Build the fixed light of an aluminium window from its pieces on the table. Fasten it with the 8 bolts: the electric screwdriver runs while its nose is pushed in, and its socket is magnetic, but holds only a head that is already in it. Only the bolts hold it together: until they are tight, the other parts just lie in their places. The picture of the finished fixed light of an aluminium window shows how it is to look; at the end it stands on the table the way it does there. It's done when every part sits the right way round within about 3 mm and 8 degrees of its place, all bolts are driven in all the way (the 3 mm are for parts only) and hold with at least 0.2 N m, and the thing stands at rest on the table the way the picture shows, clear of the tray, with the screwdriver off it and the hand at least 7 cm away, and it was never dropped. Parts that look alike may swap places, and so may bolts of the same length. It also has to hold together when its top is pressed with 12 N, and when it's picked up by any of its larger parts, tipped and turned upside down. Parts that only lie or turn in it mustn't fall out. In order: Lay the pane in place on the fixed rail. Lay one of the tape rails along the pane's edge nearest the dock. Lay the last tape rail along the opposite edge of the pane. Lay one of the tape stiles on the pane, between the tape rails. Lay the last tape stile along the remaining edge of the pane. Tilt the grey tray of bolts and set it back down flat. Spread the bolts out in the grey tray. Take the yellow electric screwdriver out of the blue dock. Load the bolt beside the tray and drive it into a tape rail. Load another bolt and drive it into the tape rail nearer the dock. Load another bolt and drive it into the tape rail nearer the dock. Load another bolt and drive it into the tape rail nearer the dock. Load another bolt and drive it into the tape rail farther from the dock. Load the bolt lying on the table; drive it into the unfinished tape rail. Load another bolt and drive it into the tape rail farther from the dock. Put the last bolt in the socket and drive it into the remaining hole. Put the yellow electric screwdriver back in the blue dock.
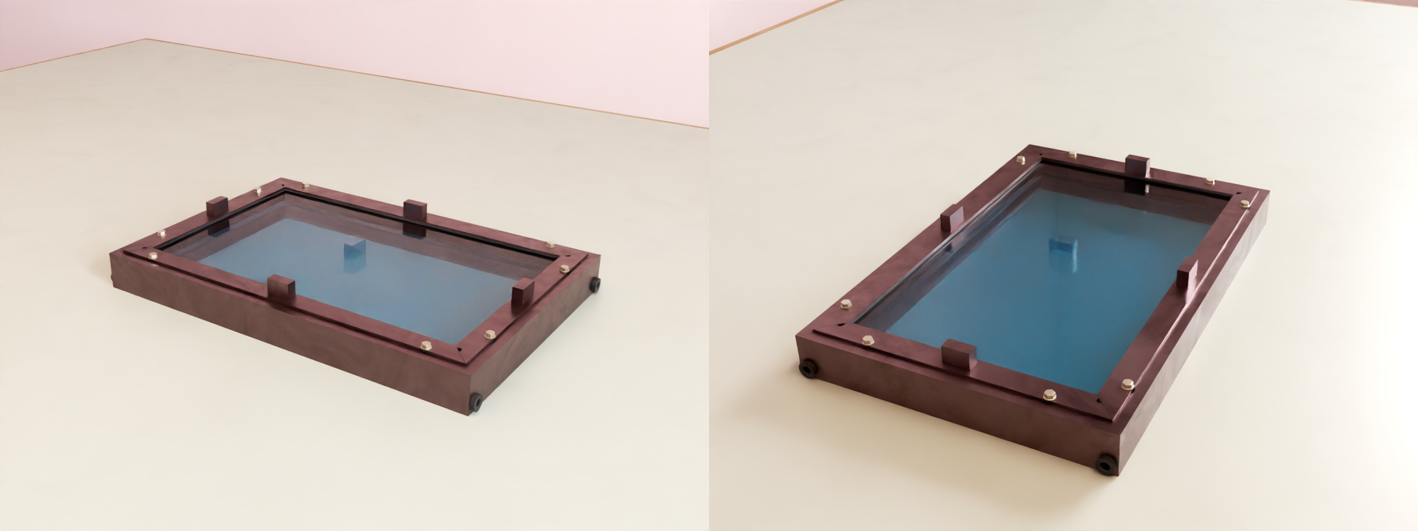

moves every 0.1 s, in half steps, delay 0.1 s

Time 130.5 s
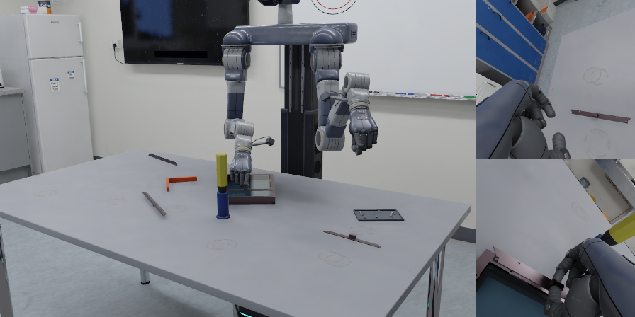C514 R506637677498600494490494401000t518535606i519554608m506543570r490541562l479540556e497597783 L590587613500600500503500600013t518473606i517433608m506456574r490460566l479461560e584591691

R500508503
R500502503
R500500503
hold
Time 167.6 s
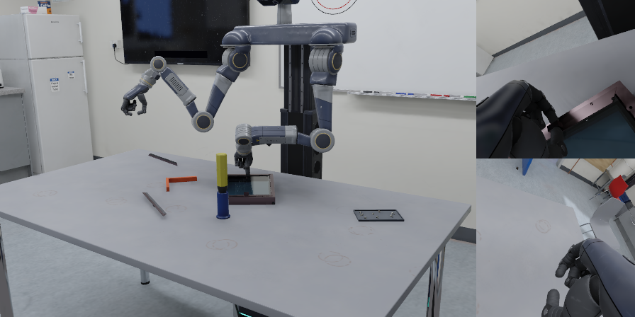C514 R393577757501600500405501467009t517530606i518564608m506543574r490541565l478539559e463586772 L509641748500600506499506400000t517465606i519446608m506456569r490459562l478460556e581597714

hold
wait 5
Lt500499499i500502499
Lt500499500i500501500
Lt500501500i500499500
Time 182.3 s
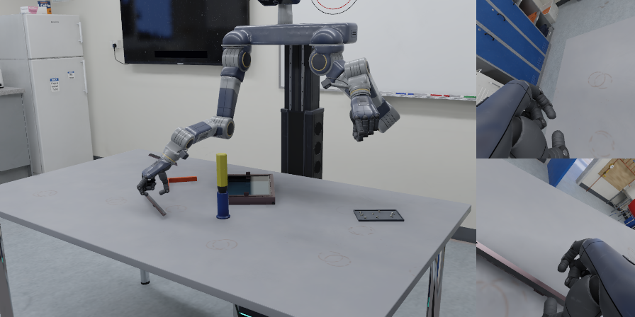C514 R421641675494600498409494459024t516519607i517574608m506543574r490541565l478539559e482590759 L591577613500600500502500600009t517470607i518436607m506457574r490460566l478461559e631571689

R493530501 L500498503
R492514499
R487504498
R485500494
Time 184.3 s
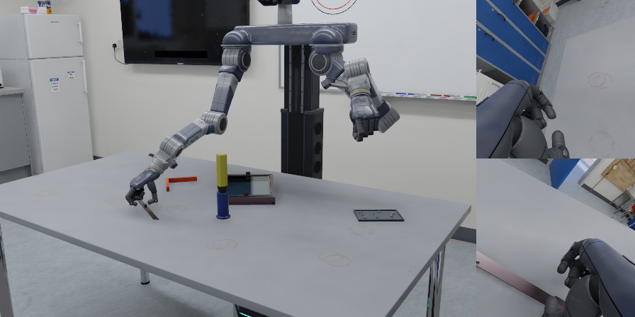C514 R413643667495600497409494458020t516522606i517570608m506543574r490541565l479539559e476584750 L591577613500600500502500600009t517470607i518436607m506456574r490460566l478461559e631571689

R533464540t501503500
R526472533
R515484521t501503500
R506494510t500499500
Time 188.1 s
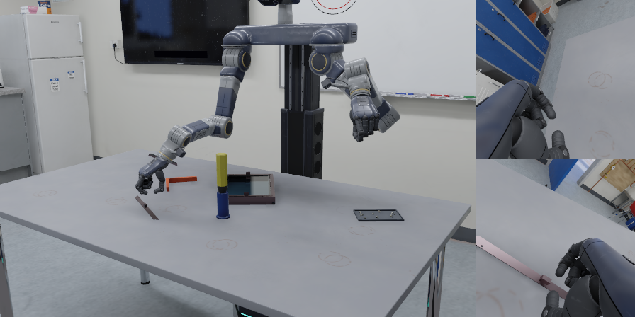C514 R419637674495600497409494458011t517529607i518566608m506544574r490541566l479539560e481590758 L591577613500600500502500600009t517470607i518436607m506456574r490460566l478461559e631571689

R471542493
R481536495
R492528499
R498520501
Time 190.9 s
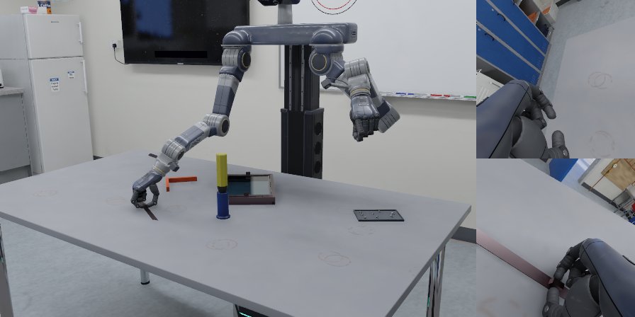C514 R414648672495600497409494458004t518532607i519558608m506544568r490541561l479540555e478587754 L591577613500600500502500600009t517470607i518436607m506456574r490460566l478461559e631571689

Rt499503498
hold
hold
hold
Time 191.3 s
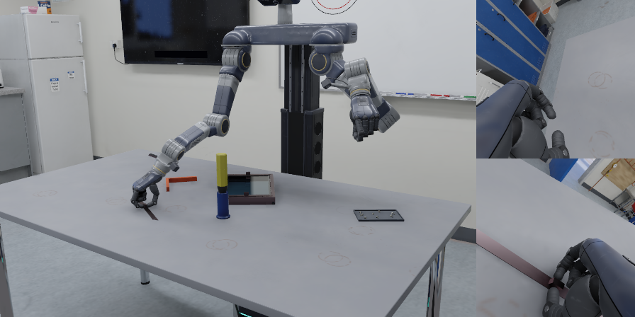C514 R414648672495600497409494458004t518532607i519558608m506544566r490541559l479541554e478587754 L591577613500600500502500600009t517470607i518436607m506456574r490460566l478461559e631571689

hold
hold
hold
hold
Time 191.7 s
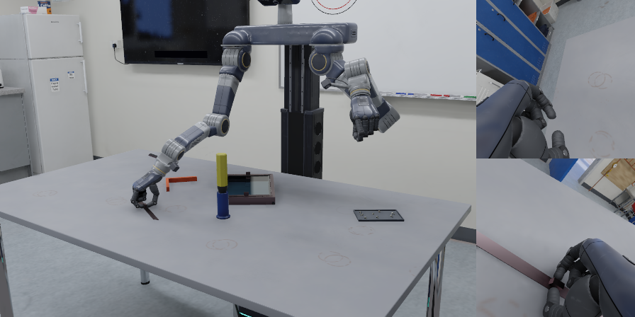C514 R414648672495600497409494458004t518532607i519558608m506544566r490541559l479541554e478587754 L591577613500600500502500600009t517470607i518436607m506456574r490460566l478461559e631571689

Rt500502498i500497499
Rt500501500i500499500
Rt500499500i500501500
Rt500497500i500502499
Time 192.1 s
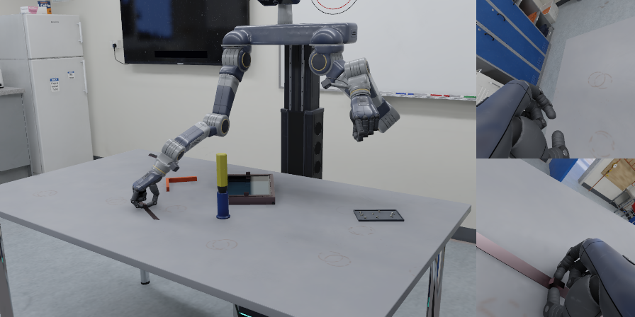C514 R414648672495600497409494458004t517532607i518558608m506544566r490541559l479541554e478587754 L591577613500600500502500600009t517470607i518436607m506456574r490460566l478461559e631571689

Rt500496501i500503500
Rt500499500i499504500m500500503r500500502l500499502
Rt500501499m500499505r500499504l500498503
Rm500500505r500499504
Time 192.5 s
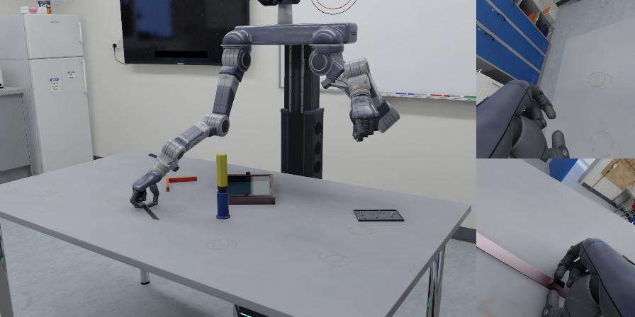C514 R414648672495600497409494458008t517530607i518562608m506544568r490541560l479540555e478587754 L591577613500600500502500600009t517470607i518436607m506456574r490460566l478461559e631571689

Rm500500504r500499503l500499502
Rr500500502l500500502
Rm500500502r500500502
Rm500500502l500500502
Rr500500501
hold
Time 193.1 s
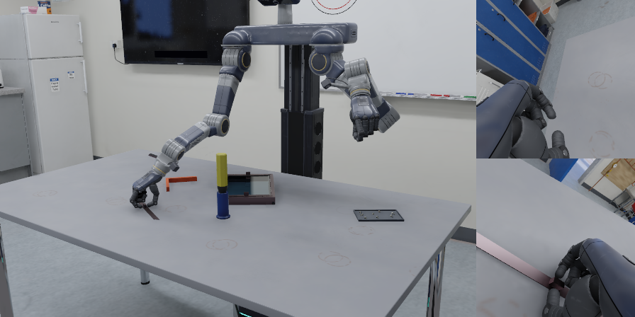C514 R414648672495600497409494458007t517531606i518563608m507543574r490540565l479539559e478587754 L591577613500600500502500600009t517470607i518436607m506456574r490460566l478461559e631571689

R500496503r500500501
Rt500505500i501495500
R500496503
Ri501495500
Ri500495500
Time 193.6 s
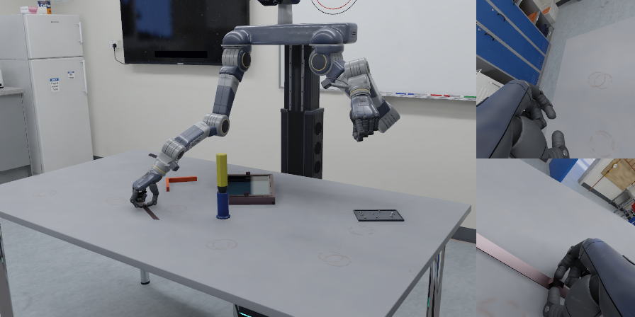C514 R414647672495600497409494458001t517535606i519559608m507543574r490540566l479539559e478587754 L591577613500600500502500600009t517470607i518436607m506456574r490460566l478461559e631571689

Rt500501500i500495500
Rt500501500i500495500
Rt500499499i500498498r500500499
Rt501501498i501498497m500500497r500500497l500501498
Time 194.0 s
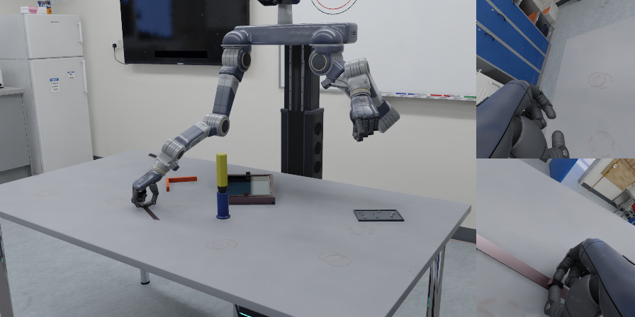C514 R414647672495600497409494458000t517535607i518555609m507543574r490540566l479539559e478587754 L591577613500600500502500600009t517470607i518436607m506456574r490460566l478461559e631571689

hold
Rt501504499i501497499m500500497r500500497l501500497
Ri500497500m500500497r500500497l500500498
Rm500500497l500500498
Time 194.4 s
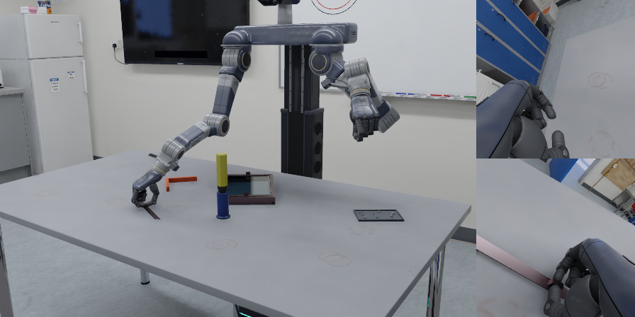C514 R414648672495600497409494458000t518535605i519555607m507544571r490540563l479540557e478587754 L591577613500600500502500600009t517470607i518436607m506456574r490460566l478461559e631571689

Rt500503499m500500497r500500497l500501498
Rm500500497r500501498l500501498
Ri501497498
hold
hold
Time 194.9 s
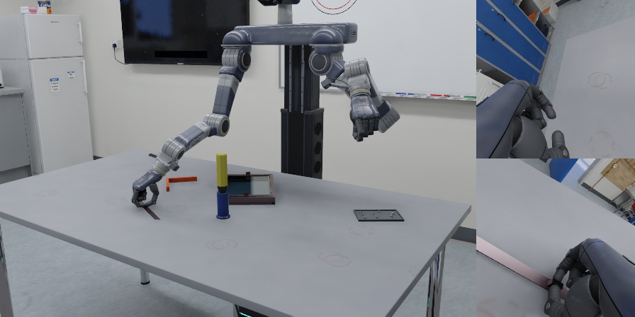C514 R414647672495600497409494458000t518536606i519555608m507544566r490541559l479541554e478587754 L591577613500600500502500600009t517470607i518436607m506456574r490460566l478461559e631571689

Rr499501499
hold
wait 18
R500492503
R501480502
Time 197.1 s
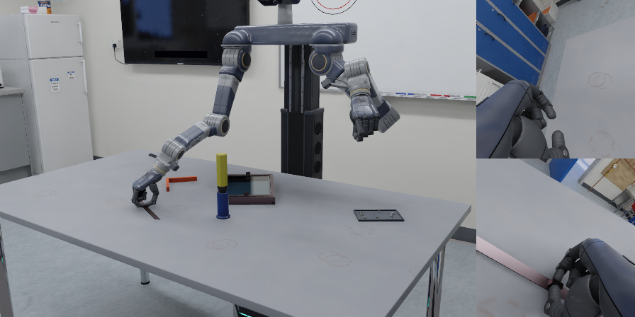C514 R414647672495600497409494458000t518536606i519555608m507544566r490542559l478541554e478587754 L591577613500600500502500600009t517470607i518436607m506456574r490460566l478461559e631571689

R500464503
R501448504
R500430503
R500416500
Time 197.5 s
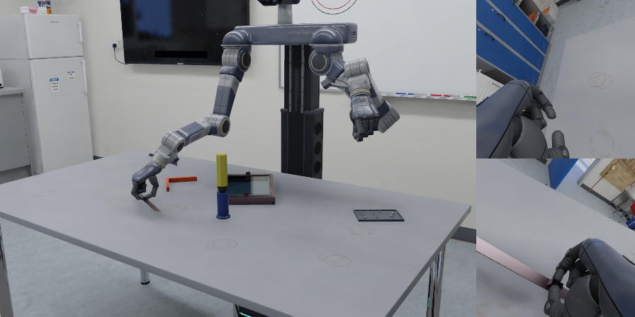C514 R414638672495600497409494458000t518536606i519555608m507544566r490542559l478541554e478588755 L591577613500600500502500600009t517470607i518436607m506456574r490460566l478461559e631571689

R500414500
R501422502
R500438503
R500456503
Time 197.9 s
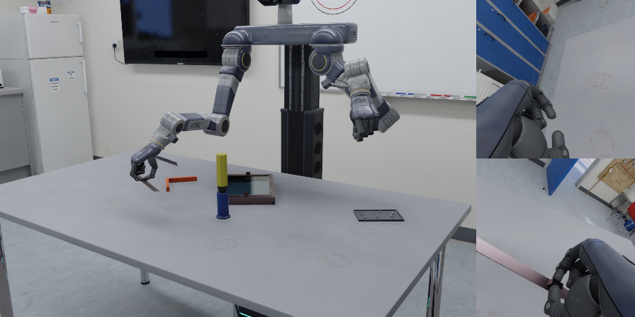C514 R414621672495600497409494458000t518536606i519555608m507544566r490542559l478541554e478587754 L591577613500600500502500600009t517470607i518436607m506456574r490460566l478461559e631571689

R500476503
R500490503
hold
hold
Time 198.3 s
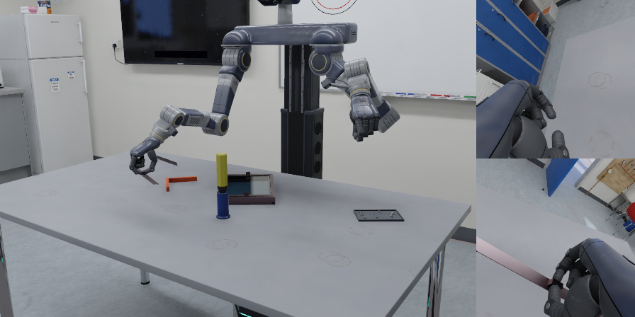C514 R414617672495600497409494458000t518536606i519555608m507544566r490542559l478541554e477586753 L591577613500600500502500600009t517470607i518436607m506456574r490460566l478461559e631571689

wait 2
R500498503 L500496503
R500488503e494486500 L500486503e503482497
R501470502e494468500 L500470503e503466497
R500456503e496454498 L500456503e500454497
R500452503e499450498 L498452504e499452498
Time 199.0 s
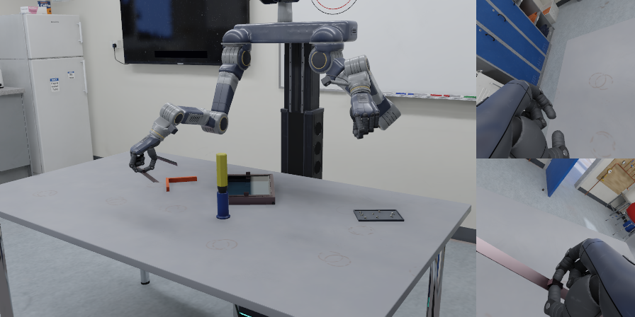C514 R414612672495600497409494458000t518536606i519555608m507544566r490542559l478541554e476580753 L591573613500600500502500600009t517470607i518436607m506456574r490460566l478461559e632565689

R500456503e499452498 L498456504e499456498
R500468503e499464498 L500468503
L500484503
hold
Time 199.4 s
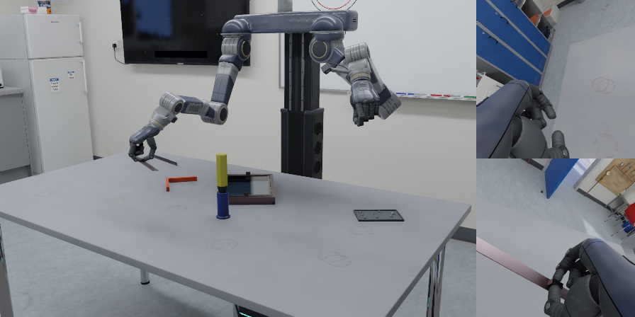C514 R414604672495600497409494458000t518536606i519555608m507544566r490542559l478541554e476573753 L591565613500600500502500600009t517470607i518436607m506456574r490460566l478461559e632558690

hold
hold
hold
hold
hold
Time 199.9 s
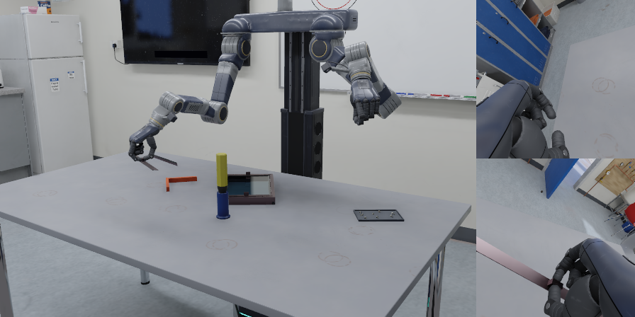C514 R414604672495600497409494458000t518536606i519555608m507544566r490542559l478541554e476574753 L591565613500600500502500600009t517470607i518436607m506456574r490460566l478461559e632558689

R500498503
R505500506500494500500
R515502511500486500500
R528508521500472500500
R539510527500458500500
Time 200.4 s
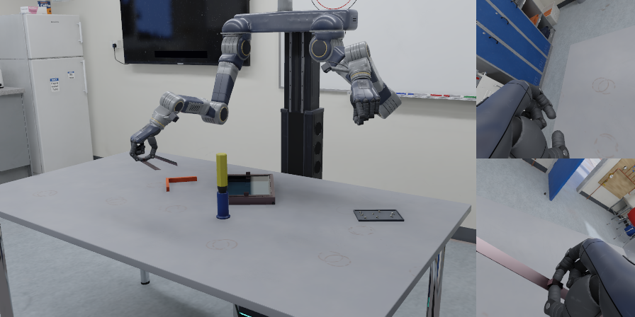C514 R416605673495600497411494454000t518536606i519555608m507544566r490542559l478541554e477575755 L591565613500600500502500600009t517470607i518436607m506456574r490460566l478461559e632558689

R545512532500450500500
R549514537500446500500
R552516537500444500500
R554516536500444500500
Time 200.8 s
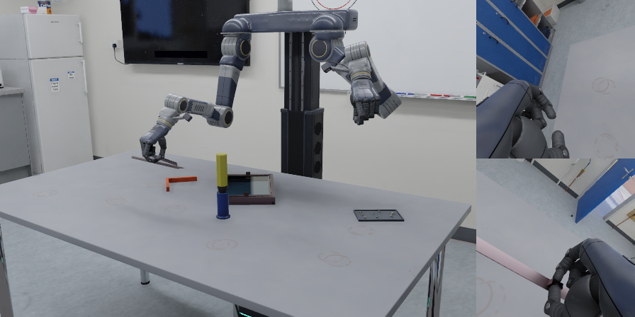C514 R426607679496600496433494426000t518536606i519555608m507544566r490542559l478541554e482580766 L591565613500600500502500600009t517470607i518436607m506456574r490460566l478461559e632558689

R552514534499444498500
R554516536499444498500
R554518536500444500500
R552518537502444499500
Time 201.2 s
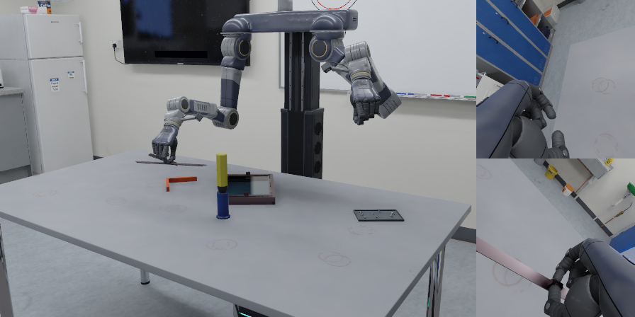C514 R438611686498600494470493405000t518536606i519555608m507544566r490542559l478541554e488583775 L591565613500600500502500600009t517470607i518436607m506456574r490460566l478461559e632558689

R552518537502442499500
R554518536500442500500
R554516536500444500500
R554516536502444499500
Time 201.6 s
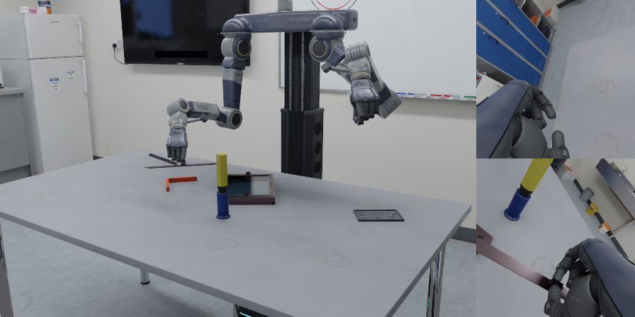C514 R449615693500600493512494401000t518536606i519555608m507544566r490542559l478541554e491584779 L591565613500600500502500600009t517470607i518436607m506456574r490460566l478461559e632558689

R551514536502444499500
R552516534502442499500
R554516536500442500500
R554518536500444500500
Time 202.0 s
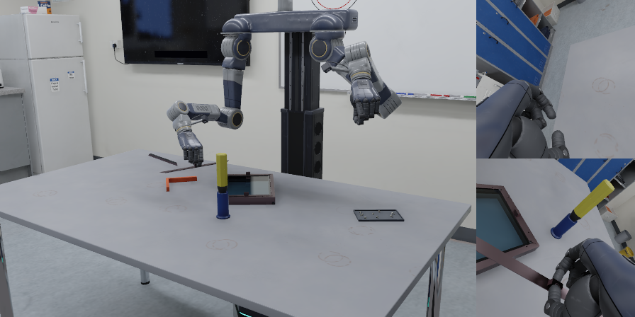C514 R461618701503600494552494415000t518536606i519555608m507544566r490542559l478541554e492585780 L591565613500600500502500600009t517470607i518436607m506456574r490460566l478461559e632558689

R555518537502444499500
R555518537502444499500
R554516536500444500500
R555514535502444499500
